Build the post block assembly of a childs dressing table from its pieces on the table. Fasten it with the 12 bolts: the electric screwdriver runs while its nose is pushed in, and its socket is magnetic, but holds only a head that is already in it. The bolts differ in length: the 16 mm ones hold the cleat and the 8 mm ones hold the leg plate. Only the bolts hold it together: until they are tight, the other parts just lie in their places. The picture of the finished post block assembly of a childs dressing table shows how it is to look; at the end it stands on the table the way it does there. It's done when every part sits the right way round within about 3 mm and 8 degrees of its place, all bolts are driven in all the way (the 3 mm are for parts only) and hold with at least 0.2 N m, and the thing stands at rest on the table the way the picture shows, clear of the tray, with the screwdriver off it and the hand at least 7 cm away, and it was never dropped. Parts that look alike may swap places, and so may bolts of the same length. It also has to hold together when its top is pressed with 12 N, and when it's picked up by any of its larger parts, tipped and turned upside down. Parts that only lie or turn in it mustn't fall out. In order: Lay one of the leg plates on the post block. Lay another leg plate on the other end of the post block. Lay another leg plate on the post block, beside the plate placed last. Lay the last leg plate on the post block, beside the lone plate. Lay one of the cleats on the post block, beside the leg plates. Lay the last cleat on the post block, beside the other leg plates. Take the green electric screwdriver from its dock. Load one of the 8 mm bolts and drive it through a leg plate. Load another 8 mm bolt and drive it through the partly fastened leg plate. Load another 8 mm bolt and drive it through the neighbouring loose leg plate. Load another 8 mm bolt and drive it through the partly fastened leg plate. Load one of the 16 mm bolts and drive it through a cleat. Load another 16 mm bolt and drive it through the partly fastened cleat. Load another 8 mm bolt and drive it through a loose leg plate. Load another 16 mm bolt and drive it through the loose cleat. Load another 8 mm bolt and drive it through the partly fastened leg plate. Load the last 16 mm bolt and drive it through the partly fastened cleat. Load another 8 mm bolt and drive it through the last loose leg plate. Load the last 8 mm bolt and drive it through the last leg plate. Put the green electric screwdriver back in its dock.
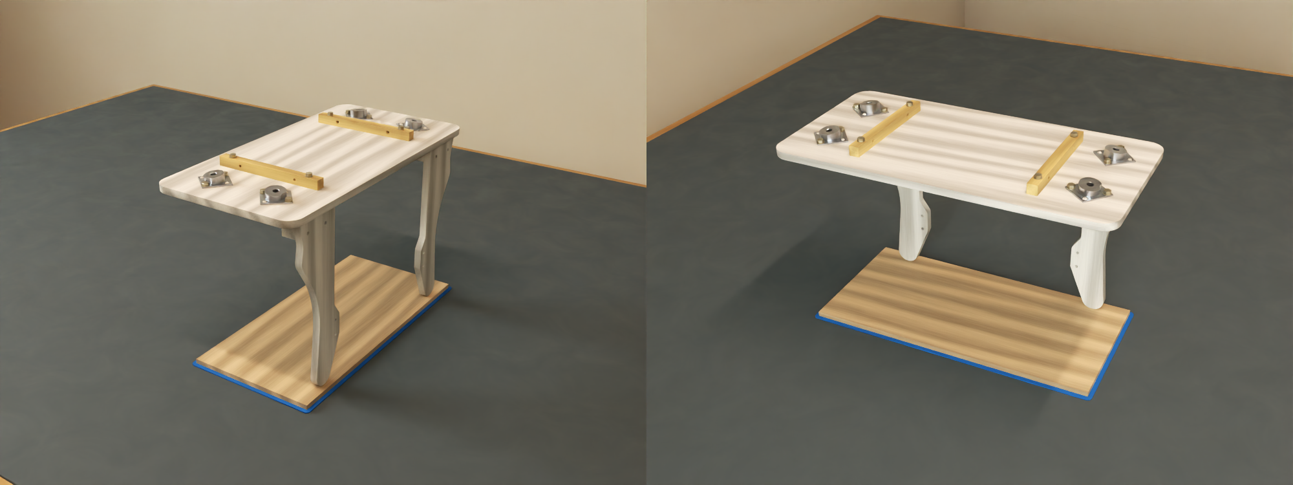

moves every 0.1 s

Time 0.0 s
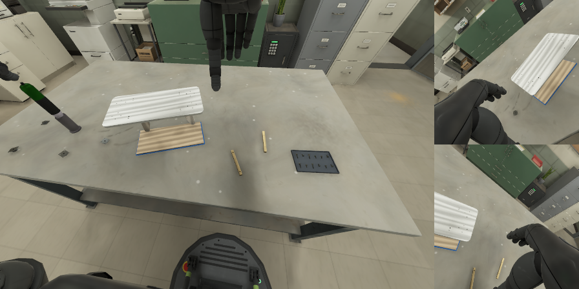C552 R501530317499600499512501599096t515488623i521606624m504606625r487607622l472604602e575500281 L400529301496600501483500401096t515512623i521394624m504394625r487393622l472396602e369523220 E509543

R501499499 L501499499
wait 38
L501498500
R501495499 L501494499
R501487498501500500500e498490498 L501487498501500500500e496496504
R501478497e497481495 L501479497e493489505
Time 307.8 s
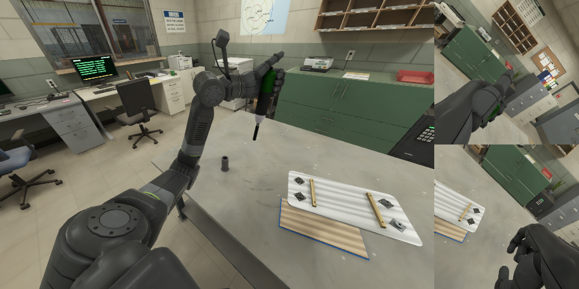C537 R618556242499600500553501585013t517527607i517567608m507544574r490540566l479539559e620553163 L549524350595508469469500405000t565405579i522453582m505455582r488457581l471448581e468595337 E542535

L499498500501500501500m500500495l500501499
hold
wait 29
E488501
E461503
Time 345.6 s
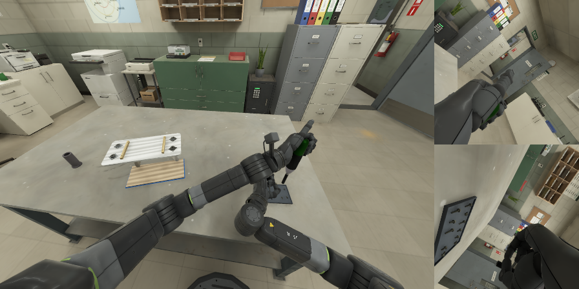C541 R561622329593522528471503596000t518541606i519554607m506543569r490542561l479540555e589618259 L581571330598499480480506402000t565405579i522455581m505457580r489459579l471450580e460607297 E507538

hold
hold
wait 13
L499497499
L499494499
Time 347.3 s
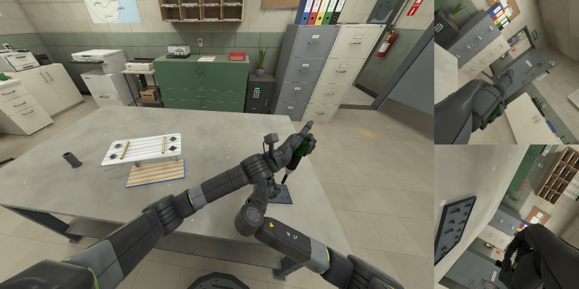C541 R561622329593522528471503596000t518541606i519554607m506543569r490542561l479540555e589618259 L581572330598499480480506402000t565405579i522455581m505457580r489459579l471450580e460607297 E507538

L499488498
L499482498e500491509
L496480498501499501500e499491509
L491481497501497501500e495493508
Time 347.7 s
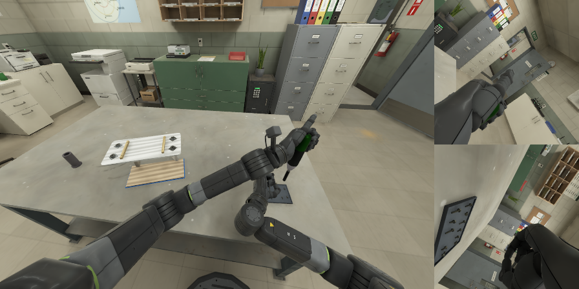C541 R561621329593522528471503596000t518541606i519554607m506543569r490542561l479540555e589618259 L580566330598499481481507402000t565405579i522455581m505457580r489459579l471450580e461605299 E507538

L486486496501494501500e493500501
L481491494501492500500
L481496494500492500500
L485499495500494500500e497512490
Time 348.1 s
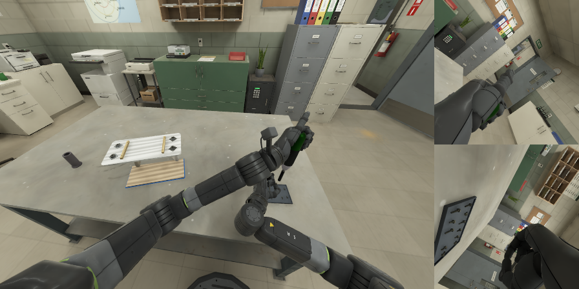C541 R561621329593522528471503596000t518541606i519554607m506543569r490542561l479540555e589618260 L574563329600499490490507401000t565405579i522455581m505457580r489459579l471450580e459608297 E507538

L492499497
hold
hold
L499499499
hold
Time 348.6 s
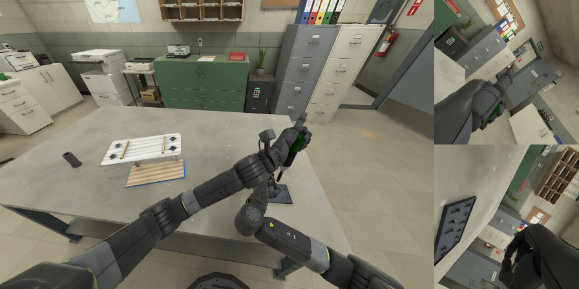C541 R561621329593522528471503596000t518541606i519554607m506543569r490542561l479540555e589618259 L573563329600499492492507401000t565405579i522455581m505457580r489459579l471450580e458609295 E507538

L498498498500499501500
hold
L499498498
hold
hold
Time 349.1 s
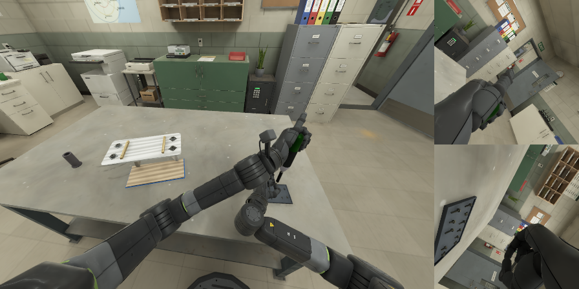C541 R561621329593522528471503596000t518541606i519554607m506543569r490542561l479540555e589618259 L573563328600499493493507401000t565405579i522455581m505457580r489459579l471450580e458610295 E507538

hold
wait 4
L499498500500498501500e501500500
L499501503501490501500e509505493
L499504505501483501500e515507488
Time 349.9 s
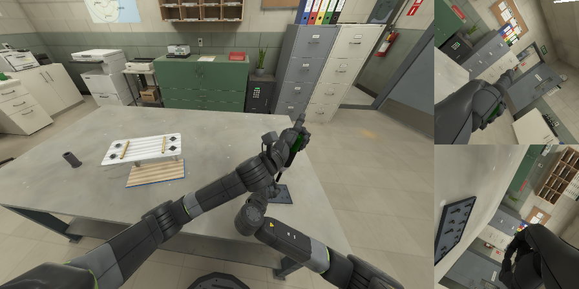C541 R561621329593522528471503596000t518541606i519554607m506543569r490542561l479540555e590618259 L573564330600499500500507400000t565405579i522455581m505457580r489459579l471450580e460611294 E507538

L500505503500486500500e510505492
R499498499 L499503500e502500500
L499502500e496497505
L498501500e495495507
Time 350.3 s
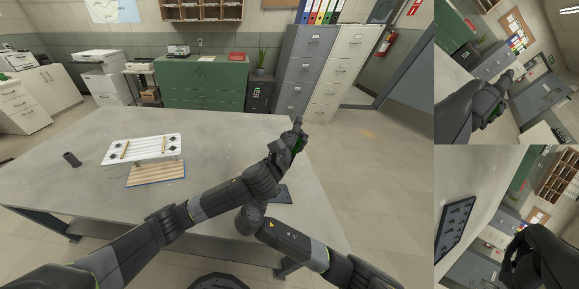C541 R561621329593522528471503596000t518541606i519554607m506543569r490542561l479540555e589618260 L573566331600498509510507401000t565405579i522455581m505457580r489459579l471451580e462612292 E507538

Le495494508
L499500499e495493508
L500499499e495493508
L500499500500499501500e497493508
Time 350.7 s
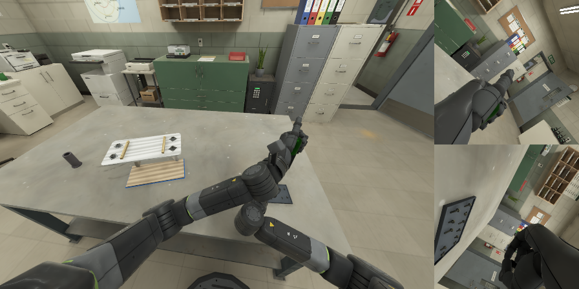C541 R561621329593522528471503596000t518541606i519554607m506543569r490542561l479540555e589618260 L573567331600499509510507401000t565405579i522455581m505457580r489459579l471451580e460610294 E507538

L499499500500497501500e500495505
L499498500500495501500e503496503
L499497499500495501500e502496503
L498497499e499495505
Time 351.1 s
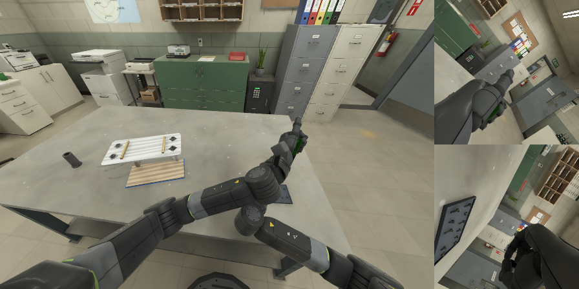C541 R561621329593522528471503596000t518540606i519554607m506543569r490542561l479540555e589618260 L573567332599499515515507401000t565405579i522455581m505457580r489459579l471451580e461608296 E507538

L498498498500502500500i500500495e493494508
L498499498500507500500
L499499497500510501500
L499498497500509501500
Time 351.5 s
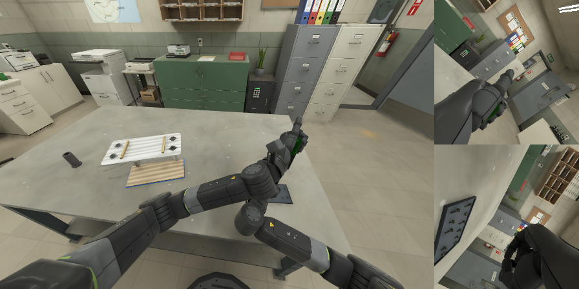C541 R561621329593522528471503596000t518541606i519554607m506543569r490542561l479540555e589618259 L573567331600499506506507400000t565405579i522455581m505457580r489459579l471451580e457606299 E507538

L500498497
L499498498500500501500
L499498499500496501500
L498498500500494500500
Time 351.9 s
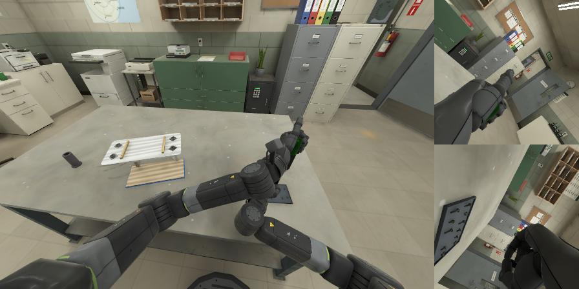C541 R561621329593522528471503596000t518540606i519554607m506543569r490542561l479540555e589618260 L573567331600499507507507400000t565405579i522455581m505457580r489459579l471451580e457606299 E507538

L498498501
hold
hold
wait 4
L499498499500499501500
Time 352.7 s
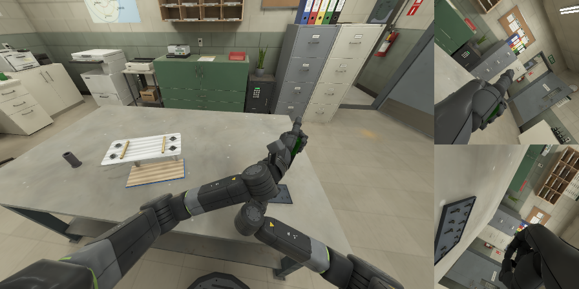C541 R561621329593522528471503596000t518540606i519554607m506543569r490542561l479540555e589618260 L573567331600498509509507401000t565405579i522455581m505457580r489459579l471451580e458607298 E507538

L499498500500497501500
L499498501500495501500e506501497
L500499501500495501500e505499499
Le501496503
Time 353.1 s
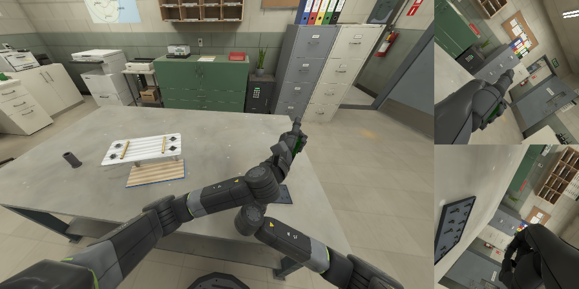C541 R561621329593522528471503596000t518540606i519554607m506543569r490542561l479540555e589618260 L573567332599499515515507401000t565405579i522455581m505457580r489459579l471451580e460607297 E507538

L499499497500503500500e492493508
L498498495500509500500l500501499
L498498495500511500500
L498498497500507501500
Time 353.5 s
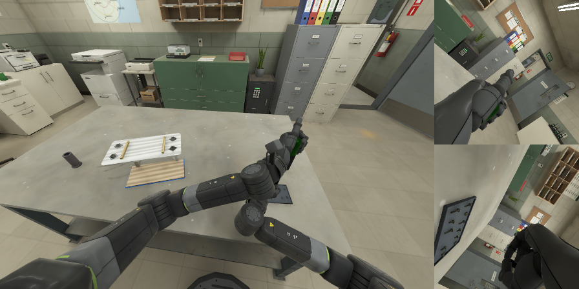C541 R561621329593522528471503596000t518540606i519554607m506543569r490542561l479540555e589618259 L573567331600499505505507400000t565405579i522455581m505457580r489459579l471451580e456605300 E507538

L499498499500500501500
L499498500500495501500l500501498
L499496500500495500500
L499495499
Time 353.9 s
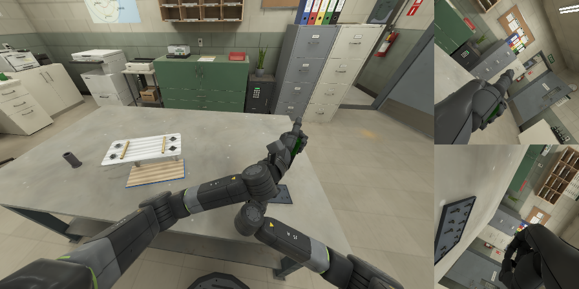C541 R561621329593522528471503596000t518540606i519554607m506543569r490542561l479540555e589618260 L573567331600498509509507401000t565405579i522455581m505457580r489459579l471451579e457605299 E507538

L499495499500499501500
hold
hold
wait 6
L499497499
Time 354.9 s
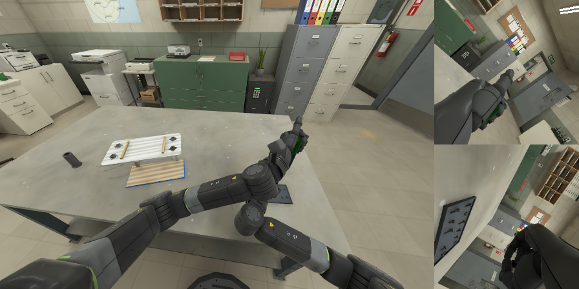C541 R561621329593522528471503596000t518541606i519554607m506543569r490542561l479540555e589618260 L573566331600499509509507401000t565405579i522455581m505457580r489459579l471451579e458605299 E507538

L498494498500503501500
L498492496500508501500e489489511
R499499499 L497491494500511500500e484485515
L498492494499513500500r500500496
